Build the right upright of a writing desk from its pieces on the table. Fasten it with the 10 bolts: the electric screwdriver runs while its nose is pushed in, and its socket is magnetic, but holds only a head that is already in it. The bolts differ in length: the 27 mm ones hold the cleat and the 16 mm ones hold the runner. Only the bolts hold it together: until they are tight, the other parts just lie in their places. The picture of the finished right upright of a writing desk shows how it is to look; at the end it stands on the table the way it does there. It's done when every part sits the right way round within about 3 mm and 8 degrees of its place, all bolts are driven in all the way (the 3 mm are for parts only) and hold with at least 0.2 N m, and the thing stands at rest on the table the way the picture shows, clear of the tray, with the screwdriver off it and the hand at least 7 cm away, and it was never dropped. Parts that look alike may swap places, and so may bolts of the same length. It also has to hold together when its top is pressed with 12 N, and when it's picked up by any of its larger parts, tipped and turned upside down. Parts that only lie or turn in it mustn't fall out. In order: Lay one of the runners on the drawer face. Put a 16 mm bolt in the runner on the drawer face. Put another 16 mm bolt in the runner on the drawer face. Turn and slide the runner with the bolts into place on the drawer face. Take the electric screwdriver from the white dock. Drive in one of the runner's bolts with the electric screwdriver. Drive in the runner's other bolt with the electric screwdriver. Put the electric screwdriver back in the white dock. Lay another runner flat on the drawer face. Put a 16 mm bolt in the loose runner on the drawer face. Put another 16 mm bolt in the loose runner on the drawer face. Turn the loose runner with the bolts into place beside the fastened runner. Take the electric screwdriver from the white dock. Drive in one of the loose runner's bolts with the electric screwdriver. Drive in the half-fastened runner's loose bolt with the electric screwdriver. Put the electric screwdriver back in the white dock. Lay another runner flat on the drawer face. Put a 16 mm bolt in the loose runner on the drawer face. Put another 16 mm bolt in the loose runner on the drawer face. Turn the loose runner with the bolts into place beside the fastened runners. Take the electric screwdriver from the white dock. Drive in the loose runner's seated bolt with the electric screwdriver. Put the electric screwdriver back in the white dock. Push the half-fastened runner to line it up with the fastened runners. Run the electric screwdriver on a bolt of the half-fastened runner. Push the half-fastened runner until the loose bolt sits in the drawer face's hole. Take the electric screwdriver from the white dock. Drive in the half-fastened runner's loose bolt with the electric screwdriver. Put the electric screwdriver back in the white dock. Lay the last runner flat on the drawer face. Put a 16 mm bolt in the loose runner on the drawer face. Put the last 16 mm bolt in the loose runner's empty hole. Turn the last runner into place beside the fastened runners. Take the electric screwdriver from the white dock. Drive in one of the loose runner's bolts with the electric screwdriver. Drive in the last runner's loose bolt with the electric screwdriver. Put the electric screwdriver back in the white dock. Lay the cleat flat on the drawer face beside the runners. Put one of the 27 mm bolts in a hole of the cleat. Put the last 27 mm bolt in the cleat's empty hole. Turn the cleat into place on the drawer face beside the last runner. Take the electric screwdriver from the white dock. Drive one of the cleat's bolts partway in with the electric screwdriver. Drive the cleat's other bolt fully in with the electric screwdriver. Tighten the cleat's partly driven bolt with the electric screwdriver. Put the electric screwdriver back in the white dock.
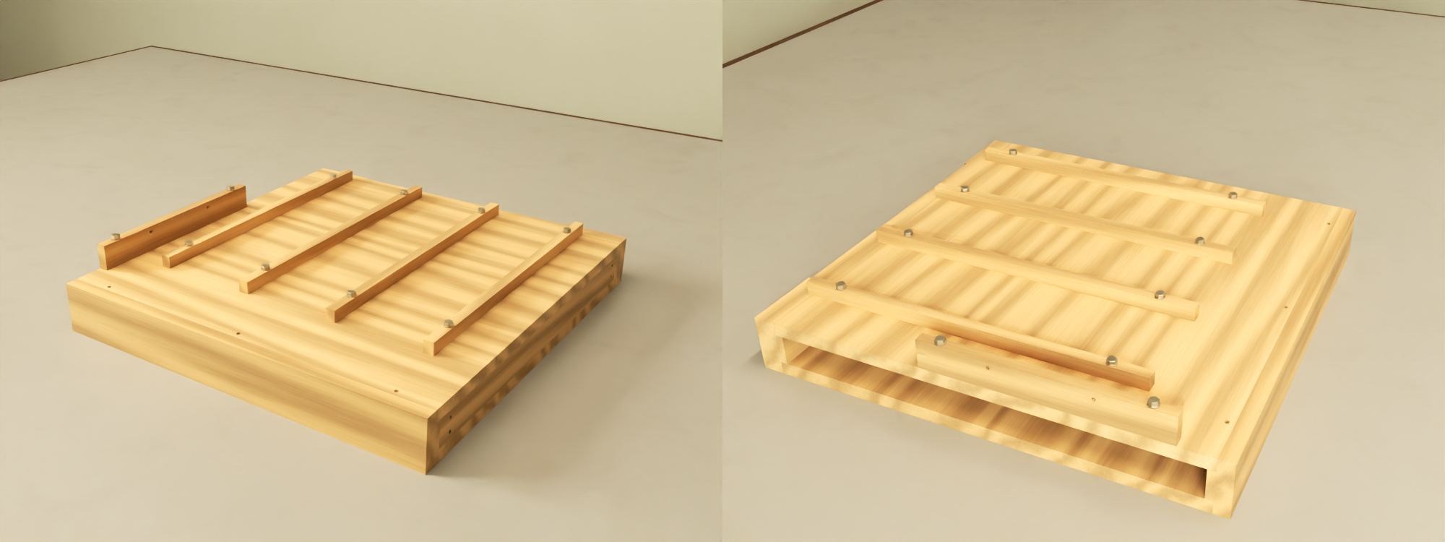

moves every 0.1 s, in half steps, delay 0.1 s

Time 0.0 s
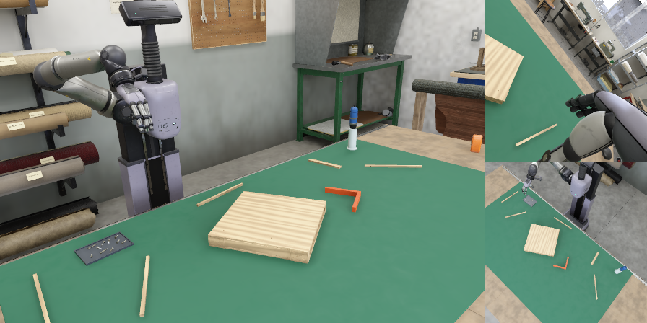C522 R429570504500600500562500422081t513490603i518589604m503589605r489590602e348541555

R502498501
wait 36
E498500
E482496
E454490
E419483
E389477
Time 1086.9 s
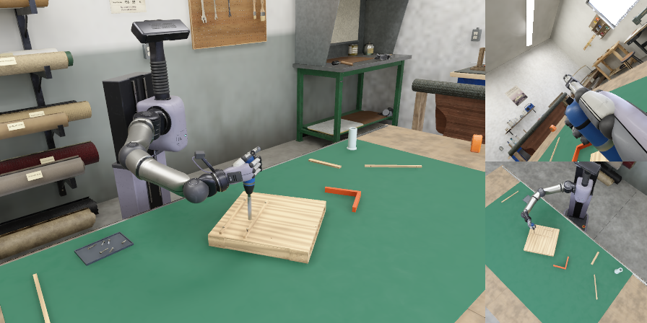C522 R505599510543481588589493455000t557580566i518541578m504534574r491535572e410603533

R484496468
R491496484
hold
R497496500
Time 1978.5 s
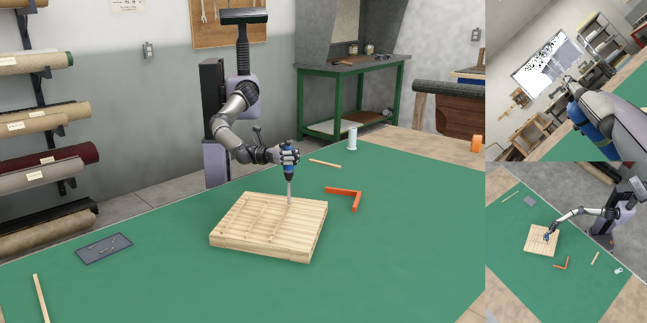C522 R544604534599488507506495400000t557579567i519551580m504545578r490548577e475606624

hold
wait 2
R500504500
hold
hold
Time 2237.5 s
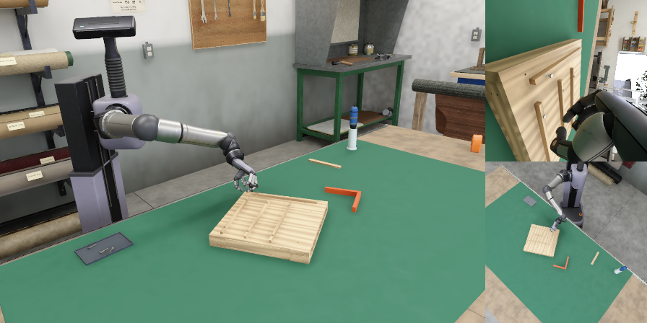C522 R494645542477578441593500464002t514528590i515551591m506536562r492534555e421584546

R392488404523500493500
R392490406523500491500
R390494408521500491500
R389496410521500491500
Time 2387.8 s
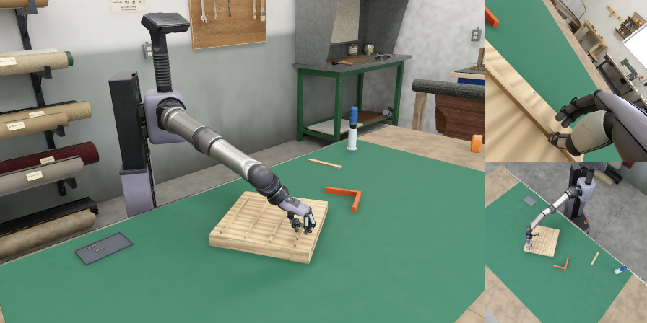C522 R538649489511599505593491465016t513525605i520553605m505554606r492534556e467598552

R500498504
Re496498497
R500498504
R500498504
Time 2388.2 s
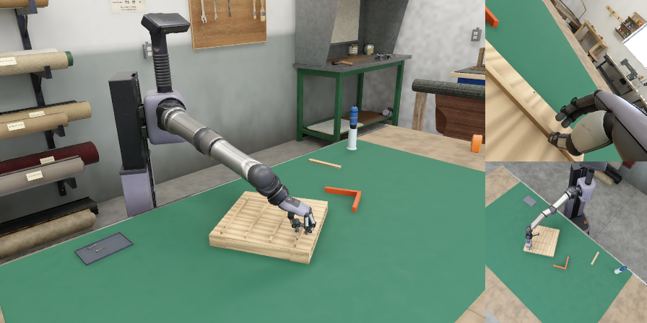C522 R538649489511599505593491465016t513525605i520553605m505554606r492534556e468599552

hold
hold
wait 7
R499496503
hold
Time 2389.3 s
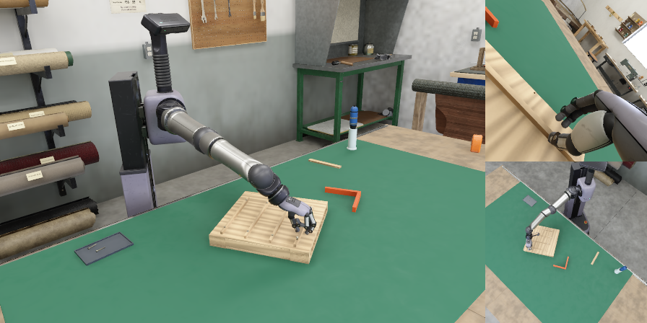C522 R539649489511599504593491465016t513525605i520553605m505554606r492534556e467599552

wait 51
R500498504
Re508506507
Re514508511
R500498504499500498500e514508511
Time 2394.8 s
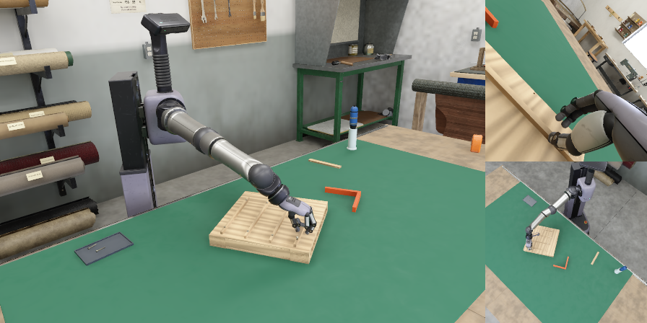C522 R539649489511599504593491465016t513525605i520553605m505554606r492534556e468599552

hold
R500498504
hold
hold
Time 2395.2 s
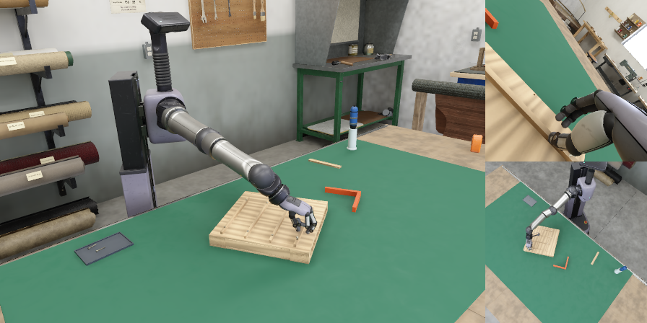C522 R539649489512599504593490465016t513525605i520553605m505554606r492534556e469600554

hold
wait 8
Re489492492
hold
hold
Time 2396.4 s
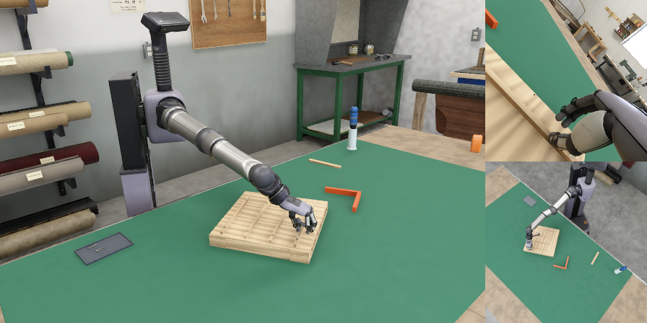C522 R539649489512599504593490465016t513525605i520553605m505554606r492534556e469600553

hold
hold
hold
R497498504
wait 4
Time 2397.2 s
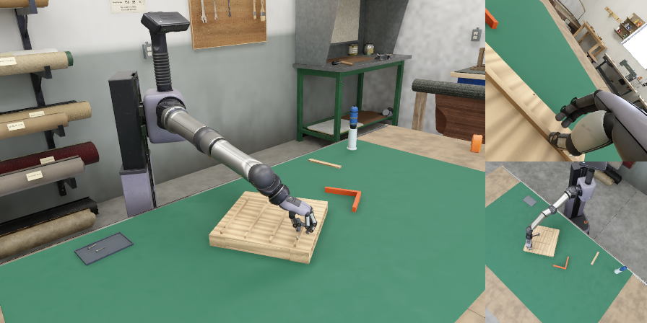C522 R539649489512599504593490465016t513525605i520553605m505554606r492534556e468599553

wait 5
Re507506506
hold
hold
hold
hold
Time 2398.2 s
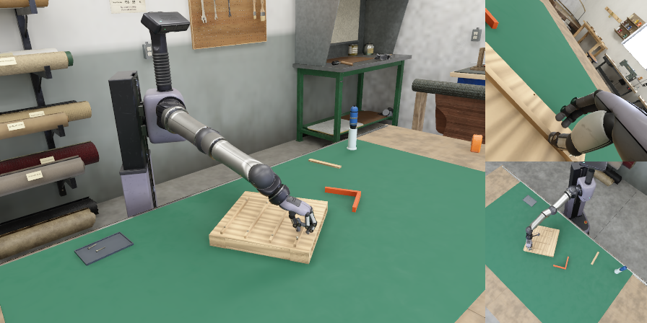C522 R539649489512599504593490465016t513525605i520553605m505554606r492534556e469600553

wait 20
R500498504
Re489492492
hold
Re500502500
R498498505
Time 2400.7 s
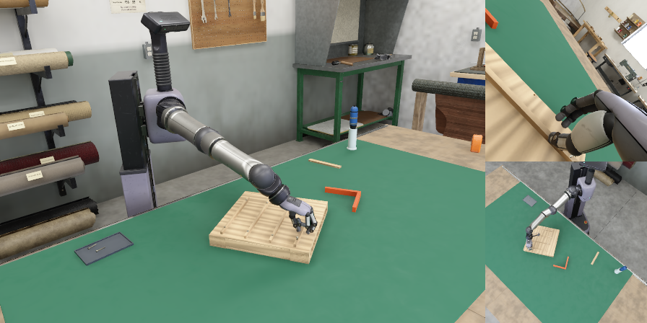C522 R539649489512599504593490465016t513525605i520553605m505554606r492534556e468599553

Re515516513
hold
hold
hold
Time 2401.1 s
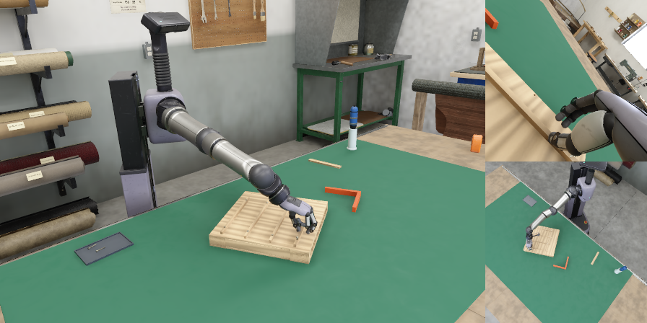C522 R539649489512599504593490465016t513525605i520553605m505554606r492534556e470601554

hold
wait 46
R499498503
Re489490490
R500498504
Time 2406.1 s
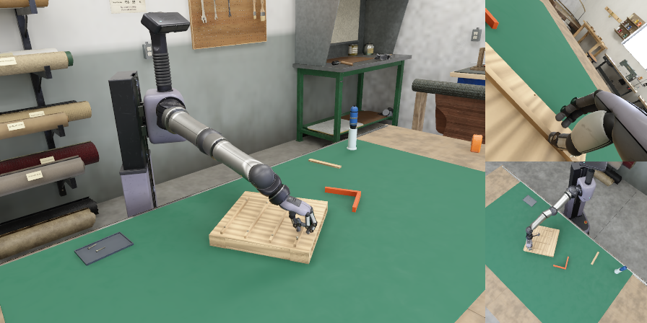C522 R539649489512599504593490465016t513525605i520553605m505554606r492534556e470601554

hold
R500498504
R500498504e489492492
hold
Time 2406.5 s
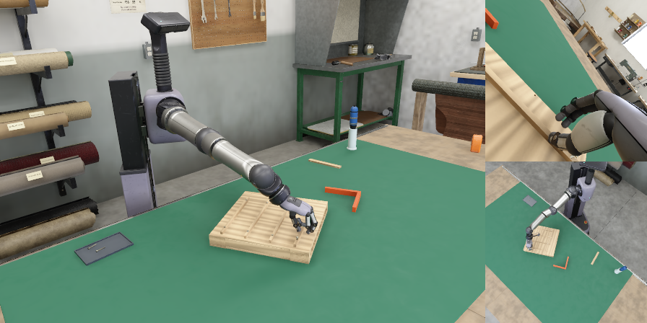C522 R540649489512599504593490465016t513525605i520553605m505554606r492534556e469600553

hold
R497500504
hold
hold
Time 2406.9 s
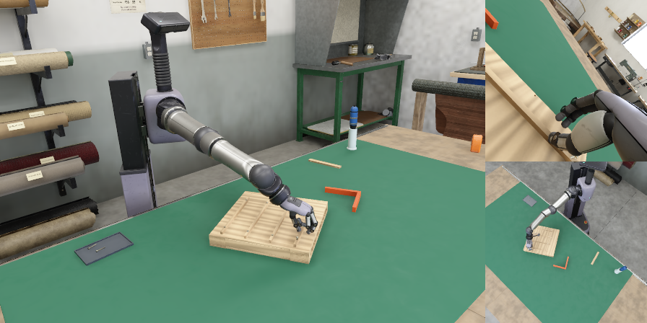C522 R540649489512599504593490465016t513525605i520553605m505554606r492534556e468599552

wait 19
R491498500501502502500
R485500496500502504500e507510506
R481502493
R481508493499502503500e490500493
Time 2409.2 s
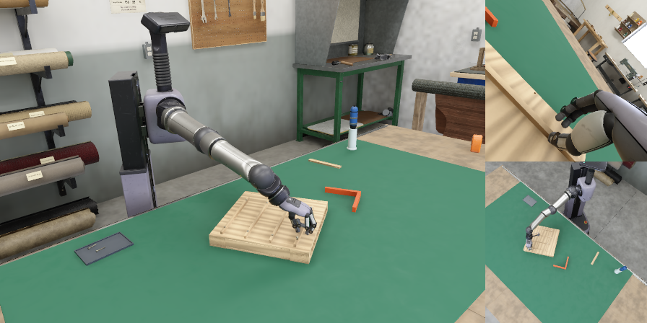C522 R539650489511599504593491464016t513525605i520553605m505554606r492534556e468599552

R486508498
hold
hold
hold
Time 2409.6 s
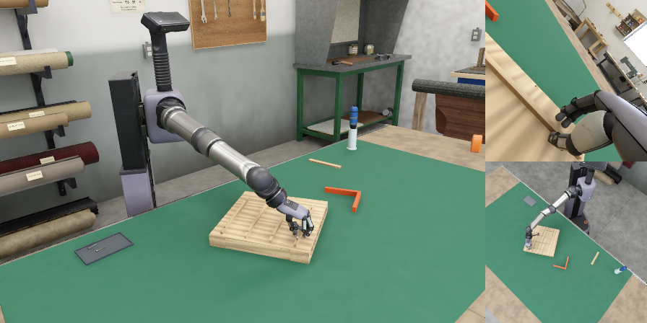C522 R537651488510599504593492464016t513525605i520553605m505554606r492534556e466599552

hold
hold
hold
hold
hold
hold
hold
hold
hold
hold
Re506506504
Re506506504
Re506506504
Re506506504
Re504506505
Re504506505
Re504506505
Re504506505
Re504506505
Re504506505
Re504506505
Re504506505
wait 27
R500500504
hold
hold
hold
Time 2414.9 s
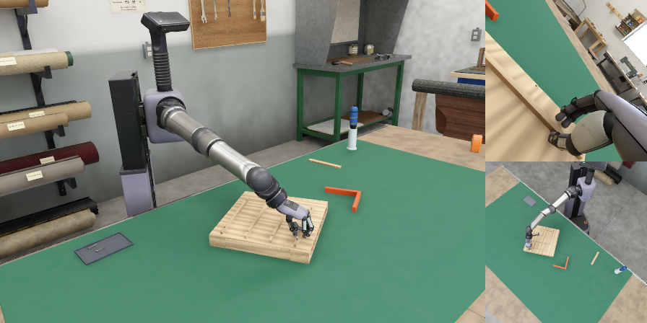C522 R537651488510599504593492464016t513525605i520553605m505554606r492534556e466599551

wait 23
R498498505
R500498504
hold
hold
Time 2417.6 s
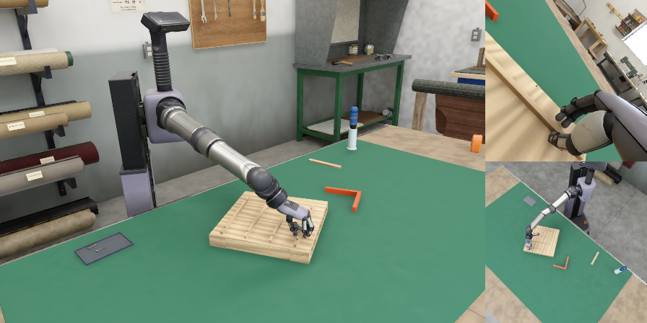C522 R537651488510599504593492464016t513525605i520553605m505554606r492534556e466599551

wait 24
R500498504e507508506
R500498504501500497500
R501500506e496496497
hold
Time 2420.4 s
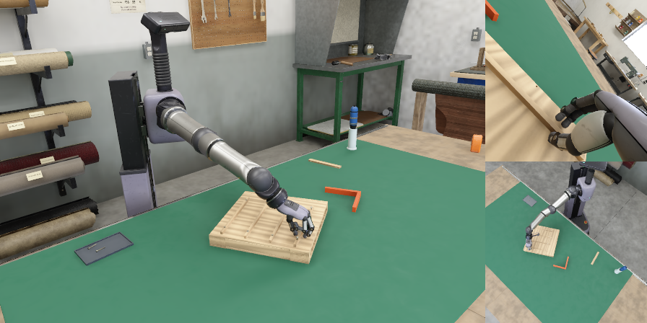C522 R537652488510599504593492464016t513525605i520553605m505554606r492534556e467599552

R498498505500500500500
hold
hold
hold
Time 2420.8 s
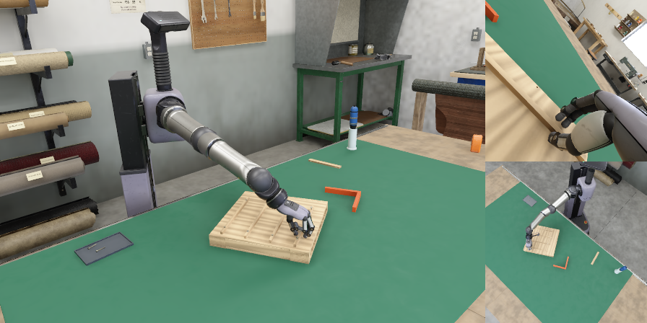C522 R537652488511599504593492464016t513525605i520553605m505554606r492534556e466599551

hold
hold
hold
hold
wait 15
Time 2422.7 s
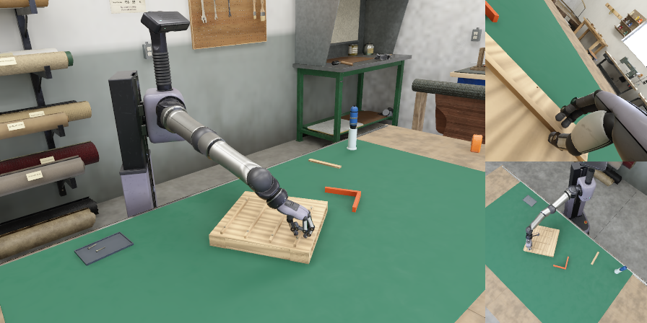C522 R537652488511599504593492464016t513525605i520553605m505554606r492534556e466599551

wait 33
R496496502
R494494501e492494493
R491494500
R491498500
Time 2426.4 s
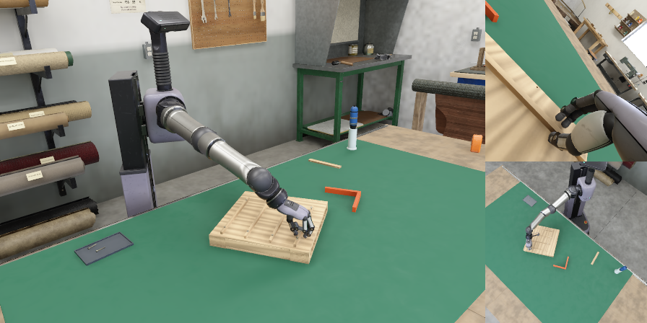C522 R537652488511599504593492464016t513525605i520553605m505554606r492534556e466598551

hold
hold
hold
hold
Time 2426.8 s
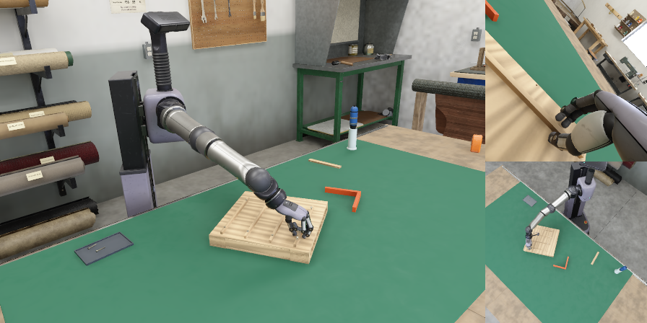C522 R536652488511599504593492464016t513525605i520553605m505554606r492534556e464598550

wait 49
R499498503
hold
hold
hold
hold
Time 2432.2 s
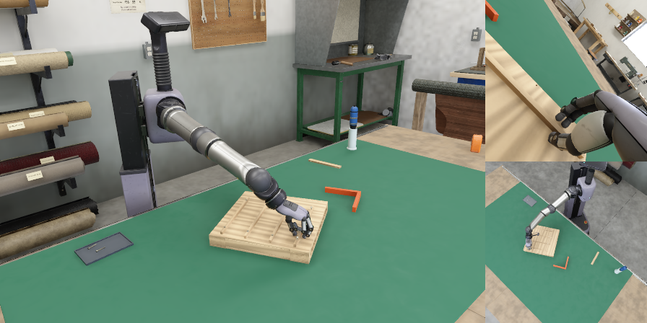C522 R537652488511599504593492464016t513525605i520553605m505554606r492534556e465598551

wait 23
R500498504
hold
hold
hold
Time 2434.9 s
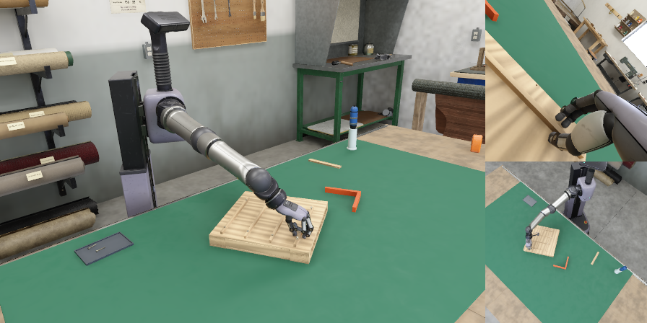C522 R537652488511599504593492464016t513525605i520553605m505554606r492534556e465598551

hold
hold
hold
hold
hold
hold
hold
hold
Rt500501499
hold
hold
Rt500499500
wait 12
R500498504
Re510510507
hold
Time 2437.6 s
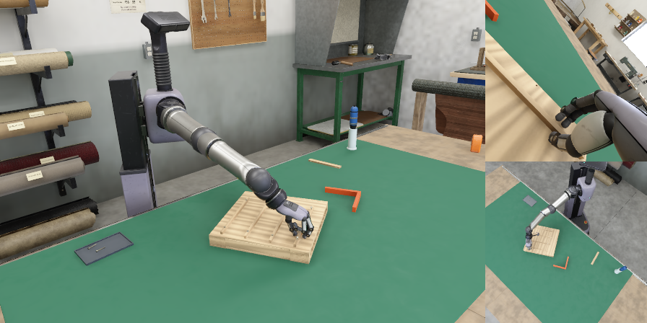C522 R537652488511599504593492464016t513525604i520553605m505554606r492534556e466599551

R501498506e496496497
R498498505
hold
hold
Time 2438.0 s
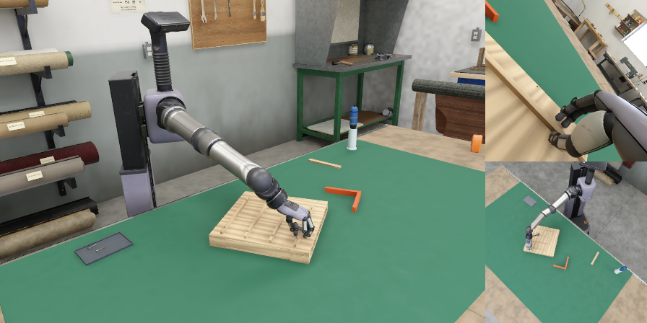C522 R537652488511599504593492464016t513525604i520553605m505554606r492534556e466599551

hold
hold
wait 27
R499498503e508514507
R500498504e518520516
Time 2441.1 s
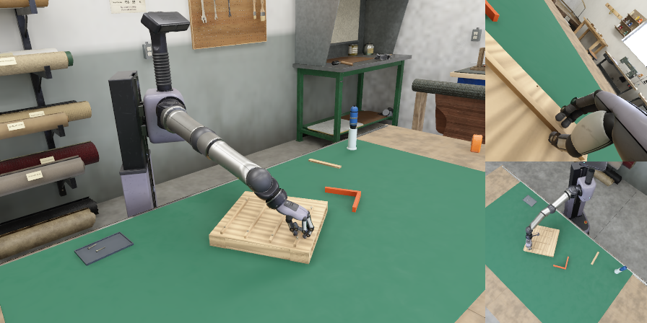C522 R537652488511599504593492464016t513525604i520553605m505554606r492534556e465598551

hold
R500498504
R500498504499500498500
hold
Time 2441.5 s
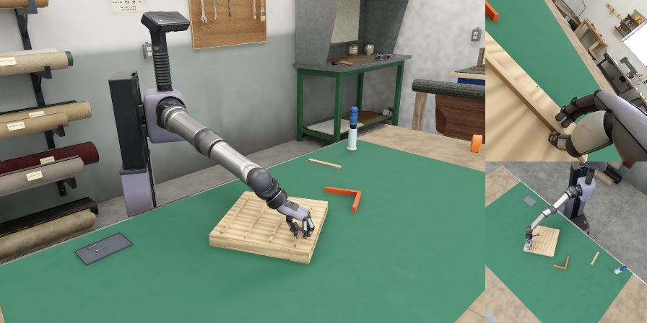C522 R537652488511599504593492464016t513525604i520553605m505554606r492534556e468600553

Rt500500501
hold
hold
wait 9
Rt500500499
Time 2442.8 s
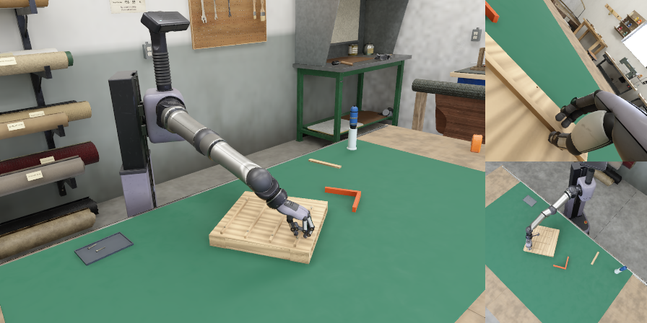C522 R537652488511599504593491464015t513525605i520553605m505554606r492534556e468600553

hold
Rt500499499
hold
hold
Rt500500501
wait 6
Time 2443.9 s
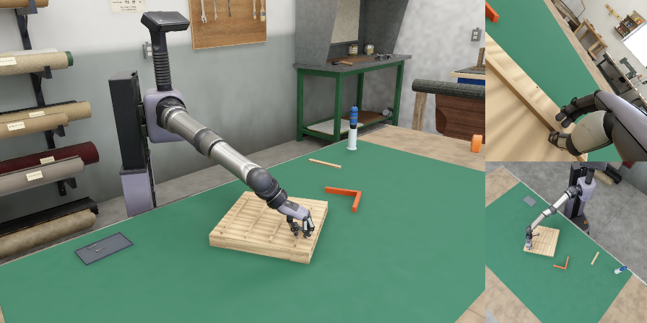C522 R537652488511599504593491464015t513525605i520553605m505554606r492534556e468601553

R499496503e492490493
R497490504e482478484
R496480502500500500500e472468478
R495466503
R495464504
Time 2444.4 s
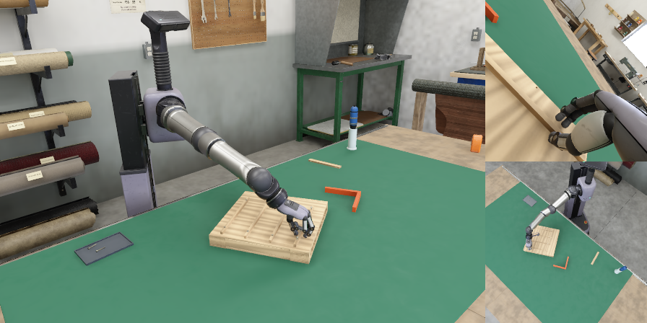C522 R537651488511599504593491464016t513525605i520553605m505554606r492534556e466598551

R497474504
R497486504
hold
hold
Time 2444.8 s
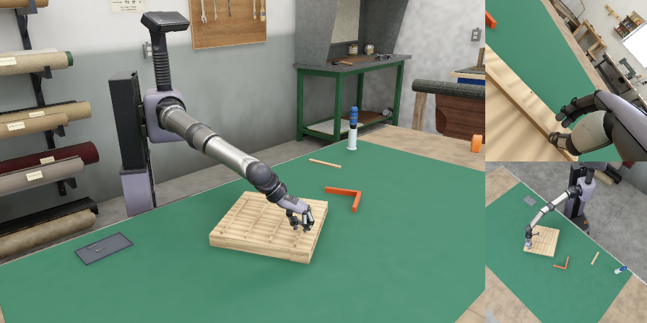C522 R537647488511599504593491464016t513525605i520553605m505554606r492534556e462594549

hold
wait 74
R499496503
R497494504497500493500
R497494504493500486500
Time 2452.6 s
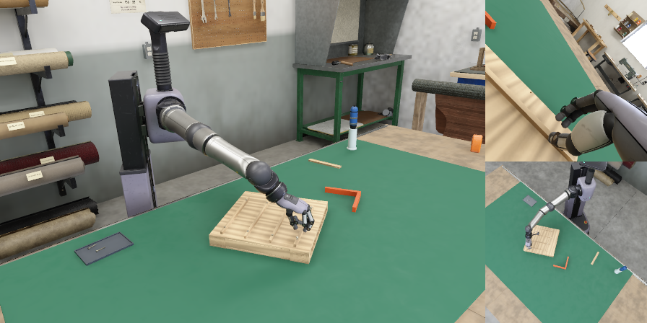C522 R537646488511599504593491464016t513525605i520553605m505554606r492534556e462594549

R494492505491500476500
R494494505488500470500
R494498507489502468500
R494504507488502470500
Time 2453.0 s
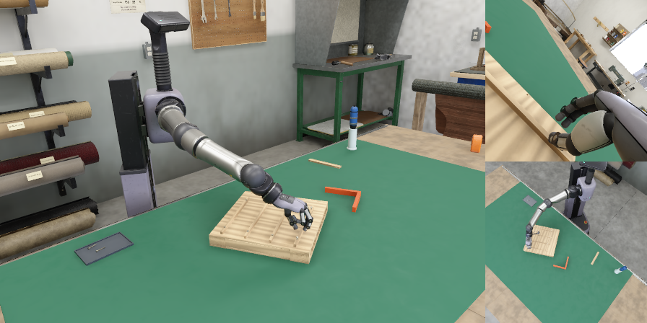C522 R537646488523597499591478465016t513525605i520553605m505554606r492534556e453592544

R496512506492500479500
R495520504
R497520504497500495500
R499518503
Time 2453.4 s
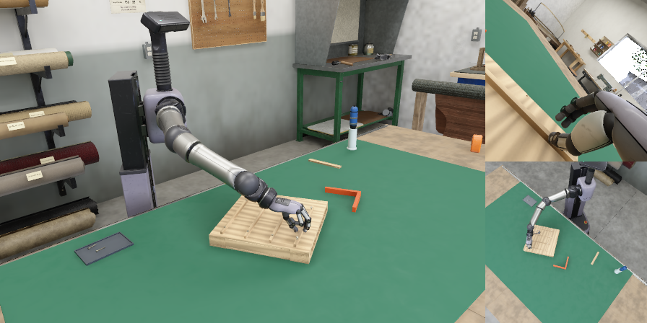C522 R537648488534594495588467465016t513525605i520553605m505554606r492534556e446593542

hold
R499504503
hold
hold
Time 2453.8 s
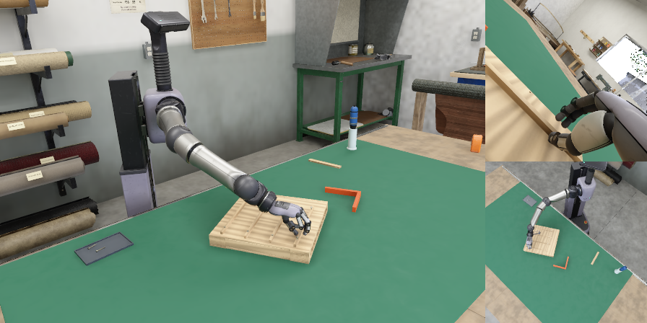C522 R537650488534594495587466465016t513525605i520553605m505554606r492534556e447594542

R499498503
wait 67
R502496504
hold
hold
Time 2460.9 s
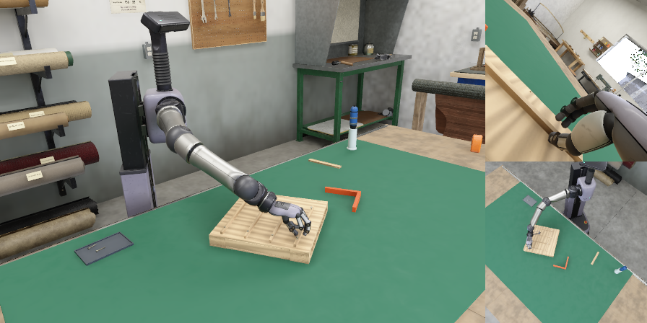C522 R537650488534594495587466465016t513525605i520553605m505554606r492534556e447594542

R501498502
R501498502
R503498501
hold
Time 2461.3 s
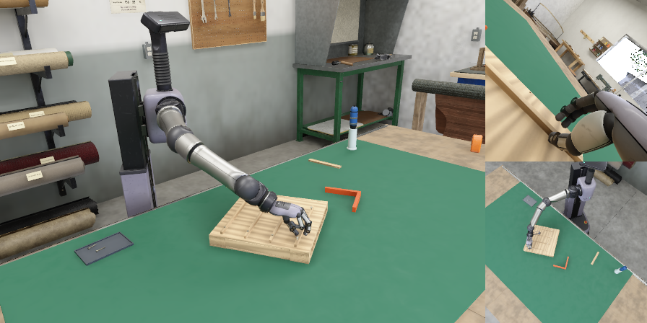C522 R537650488534594495587466465016t513525605i520553605m505554606r492534556e448594542

hold
hold
hold
hold
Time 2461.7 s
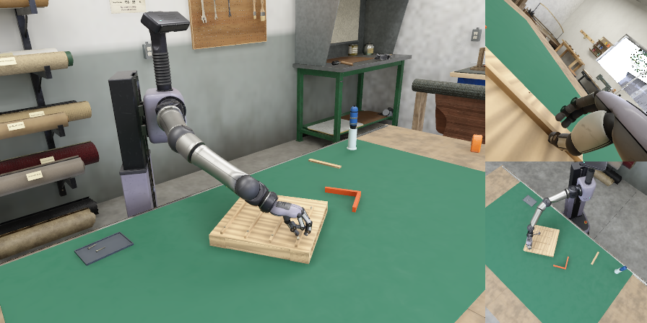C522 R538650488534594495587466465016t513525605i520553605m505554606r492534556e448594543

hold
hold
hold
hold
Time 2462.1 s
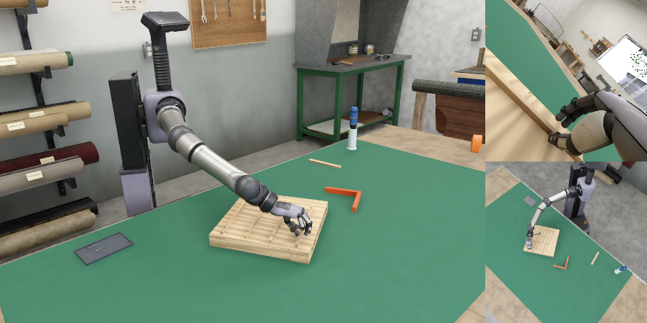C522 R538650488534594495587466465016t513525605i520553605m505554606r492534556e448594543

hold
hold
hold
hold
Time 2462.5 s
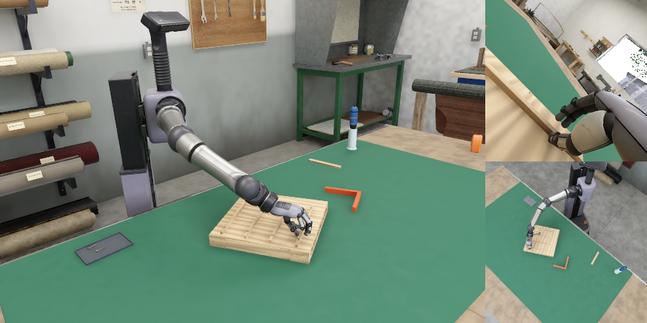C522 R538650488534594495587466465016t513525605i520553605m505554606r492534556e448594543

hold
hold
hold
hold
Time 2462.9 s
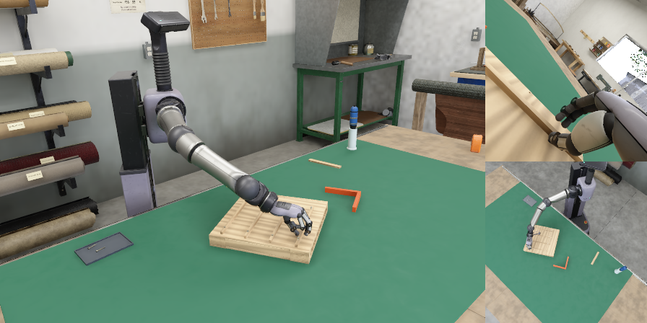C522 R538650488534594495587466465016t513525605i520553605m505554606r492534556e448594543

hold
hold
hold
hold
